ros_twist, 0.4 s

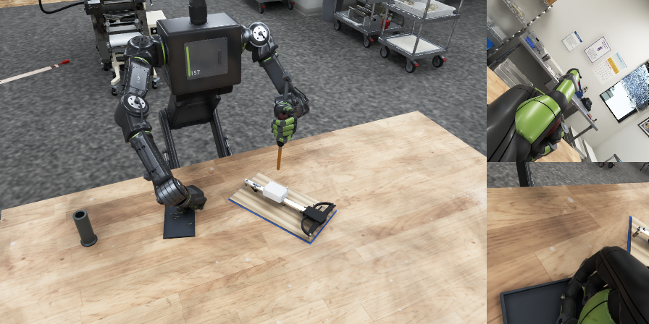R 503 -214 -3, -17 -11 -98, -55 84 0, 0, tips 18 41 105, 19 54 106, 7 45 63, -10 42 57, -22 41 51. L 576 28 311, 34 -93 11, -93 -35 -8, 0, tips 66 -95 79, 21 -40 77, 5 -33 69, -11 -33 68, -29 -47 76. Base. Camera 1402 -387 907, -73 30 -62, 38 93 1

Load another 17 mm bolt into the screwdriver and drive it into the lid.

right_twist: {linear: {x: 0.001, y: -0.003, z: 0.023}, angular: {x: 0.00, y: 0.00, z: 0.00}}
right_gripper: {position: 0.000}
right_thumb: {thumb_x: 0.000, thumb_y: 0.003, thumb_z: -0.001}
right_index: {index_x: 0.000, index_y: 0.000, index_z: 0.000}
right_middle: {middle_x: 0.000, middle_y: 0.000, middle_z: 0.000}
right_ring: {ring_x: 0.002, ring_y: 0.003, ring_z: -0.003}
right_little: {little_x: 0.000, little_y: 0.000, little_z: 0.000}
left_twist: {linear: {x: 0.001, y: 0.000, z: -0.001}, angular: {x: 0.00, y: 0.00, z: 0.00}}
left_gripper: {position: 0.000}
left_thumb: {thumb_x: 0.000, thumb_y: 0.000, thumb_z: 0.000}
left_index: {index_x: 0.000, index_y: 0.000, index_z: 0.000}
left_middle: {middle_x: 0.000, middle_y: 0.000, middle_z: 0.000}
left_ring: {ring_x: 0.000, ring_y: 0.000, ring_z: 0.000}
left_little: {little_x: 0.000, little_y: 0.000, little_z: 0.000}
cmd_vel: {linear: {x: 0.000, y: 0.000}, angular: {z: 0.000}}
